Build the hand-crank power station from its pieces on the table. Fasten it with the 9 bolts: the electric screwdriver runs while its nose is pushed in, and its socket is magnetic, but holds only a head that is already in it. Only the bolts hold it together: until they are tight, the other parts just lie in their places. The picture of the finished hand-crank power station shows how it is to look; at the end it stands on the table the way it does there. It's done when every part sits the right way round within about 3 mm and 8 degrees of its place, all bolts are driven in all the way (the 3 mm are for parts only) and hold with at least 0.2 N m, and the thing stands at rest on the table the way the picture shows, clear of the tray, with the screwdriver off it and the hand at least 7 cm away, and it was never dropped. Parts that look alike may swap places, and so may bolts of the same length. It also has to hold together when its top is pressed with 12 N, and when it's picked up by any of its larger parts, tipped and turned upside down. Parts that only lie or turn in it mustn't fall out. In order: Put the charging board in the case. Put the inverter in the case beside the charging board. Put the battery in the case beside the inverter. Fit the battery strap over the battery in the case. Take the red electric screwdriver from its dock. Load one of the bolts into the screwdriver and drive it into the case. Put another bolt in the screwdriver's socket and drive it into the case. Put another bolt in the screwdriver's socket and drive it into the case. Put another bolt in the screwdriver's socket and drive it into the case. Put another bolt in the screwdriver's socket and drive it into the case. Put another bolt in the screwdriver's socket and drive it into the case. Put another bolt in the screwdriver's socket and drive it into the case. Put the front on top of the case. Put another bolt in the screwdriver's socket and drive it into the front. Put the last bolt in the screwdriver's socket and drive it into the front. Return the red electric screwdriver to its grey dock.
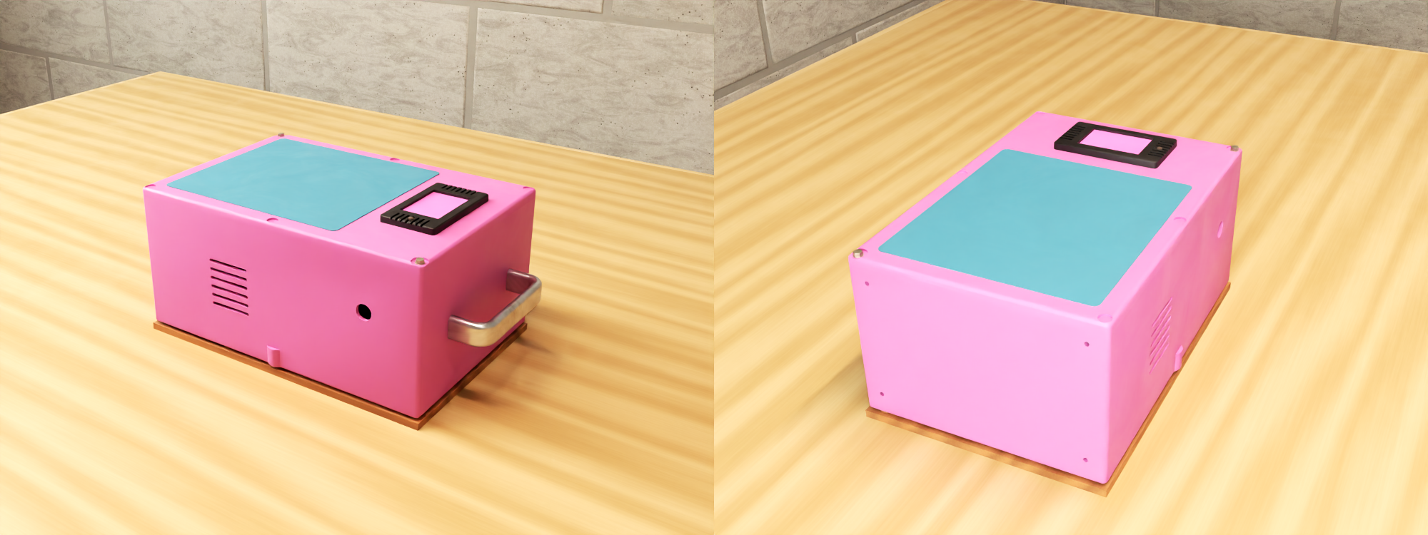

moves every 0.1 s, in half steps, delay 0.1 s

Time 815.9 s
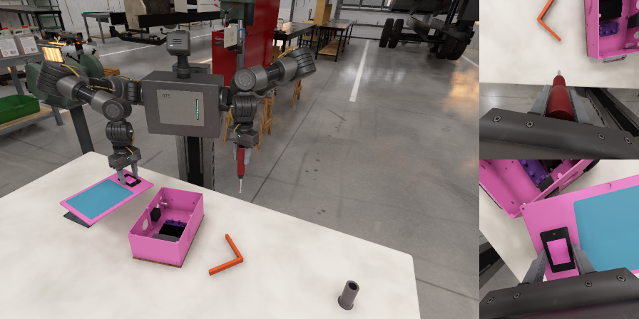C532 R401662467499600499448499414048e348568484 L510632463500600501418500557034e558550500

R592506482498476499500e588504481
R590504484498476499500
R589504485498476501500
R587508485498478501500
R577510486498480499500
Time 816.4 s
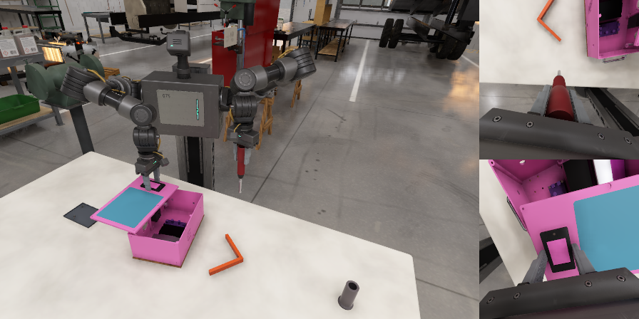C532 R425664462499600499469499405048e372570478 L510632463500600501418500557034e558550500

R562508486498484499500
R543506489498490499500
R527506493498494499500
R513504497
R502502499
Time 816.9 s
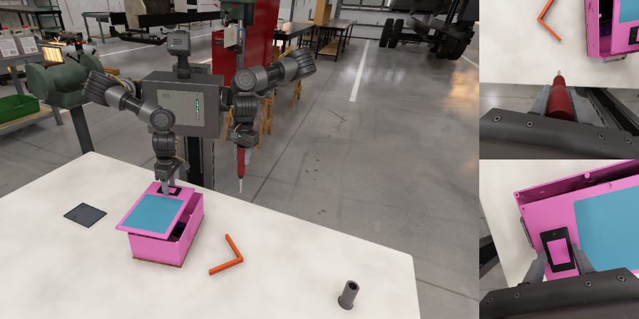C532 R440667459499600499481499402048e387573478 L510633463500600501418500557034e558550500

R498502499
hold
hold
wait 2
R498498499
hold
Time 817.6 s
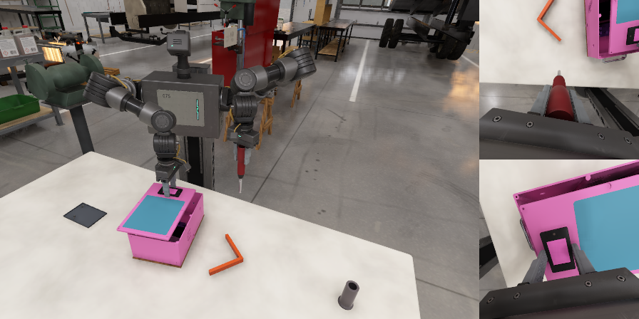C532 R441668459499600499481499402048e387574478 L510633463500600501418500557034e558550500

hold
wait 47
R501498502
R505500504
R511504505
R515506506
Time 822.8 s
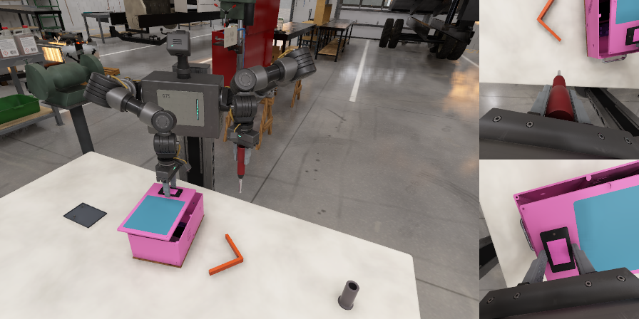C532 R441668459499600499481499402048e388574478 L510632463500600501418500557034e558550500

R517508507
R519508507
R516508509
R514508508
R513508506
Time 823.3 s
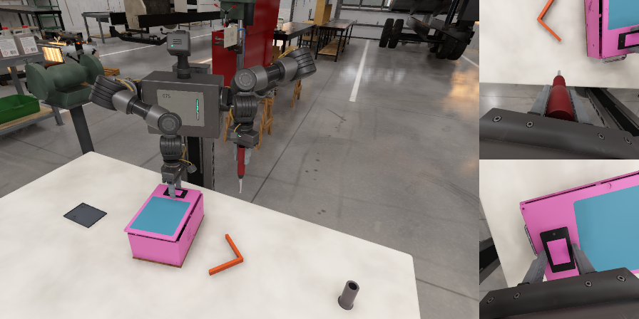C532 R446671461499600499481499402048e392576478 L510633463500600501418500557034e558550500

R509508505
R505506504499498502500
R502504501
hold
R498500499
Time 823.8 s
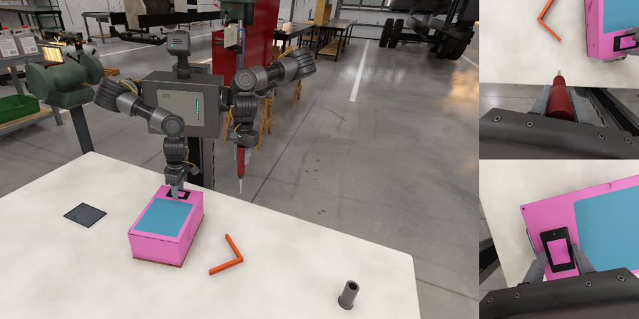C532 R448673462499600499482499402048e395578478 L510633463500600501418500557034e558550500

R498500501
R498502501
hold
hold
hold
hold
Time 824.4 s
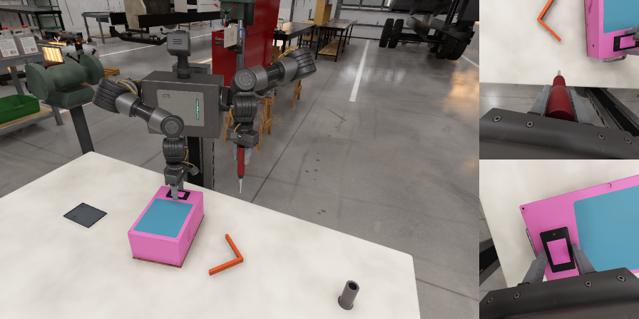C532 R448674462499600499482499402048e394578477 L510633463500600501418500557034e558550500

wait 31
R500498500
hold
R498500499
R498500499498502499500
hold
hold
R500500500
hold
hold
hold
hold
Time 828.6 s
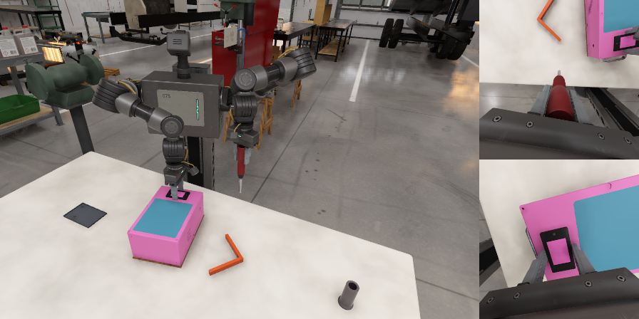C532 R447674461499600499481499402048e394578477 L510632463500600501418500557034e558550500

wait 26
R500502500500500500514
R500502500500500500508
hold
hold
hold
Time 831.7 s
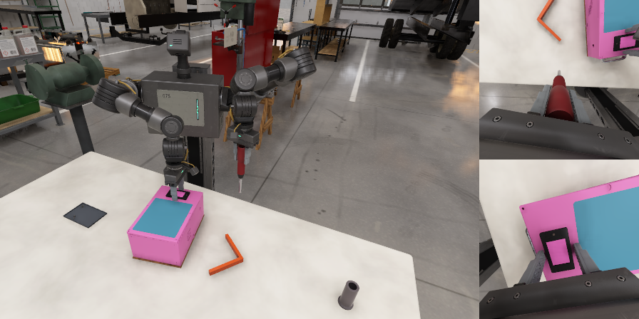C532 R448674461499600499481499402056e394578477 L510632463500600501418500557034e558550500

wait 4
R498500499
R498496499
R498490499
R500484500
R499478502
R499474502
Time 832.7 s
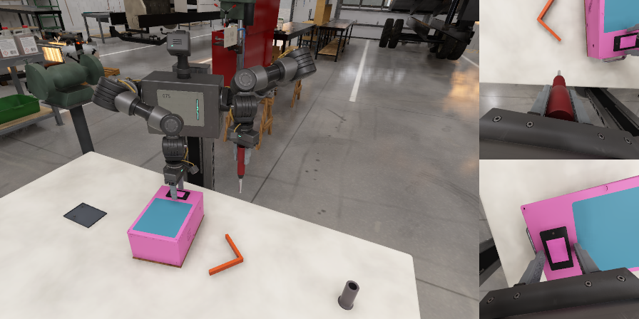C532 R447671461499600499481499402056e394577478 L510632463500600501418500557034e558550500

R499470502
R500466500
R501468498
R500476500
R498486499
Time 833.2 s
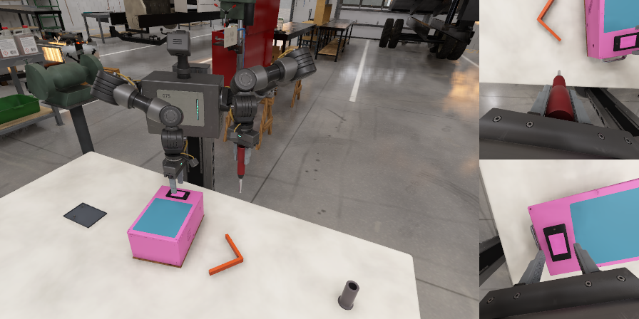C532 R448664461499600499481499402056e393572479 L510632463500600501418500557034e558550500

R498494499
hold
hold
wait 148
R501500502
R501500504
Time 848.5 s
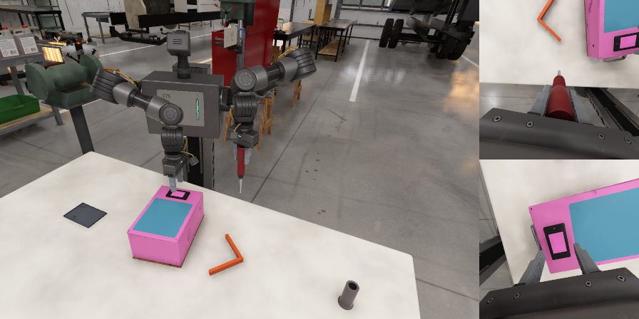C532 R447663461499600499481499402056e393571480 L510632463500600501418500557034e558550500

R500498506498502499500
R499498504
hold
hold
hold
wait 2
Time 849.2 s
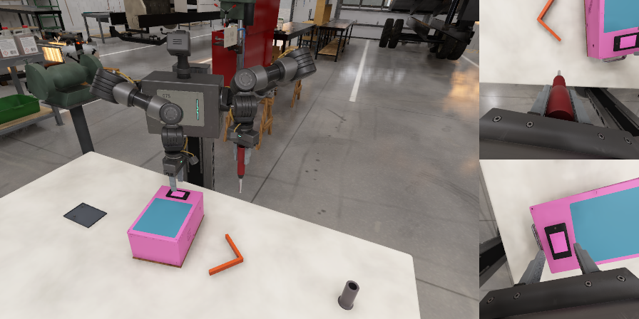C532 R448662462500600498480498402056e393571480 L510632463500600501418500557034e558550500

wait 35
R498500499500500500506
R498504499
R499508502
R499516502
R502524501
R500530500
R500530500
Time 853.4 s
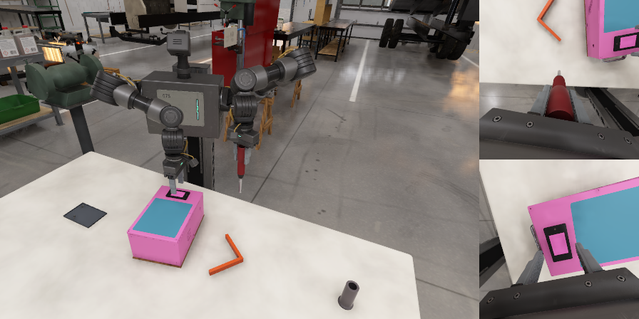C532 R448666462500600499480498402062e393573479 L510632463500600501418500557034e558550500

R498528499
R498522499
R499516502
R499512502
R499508502
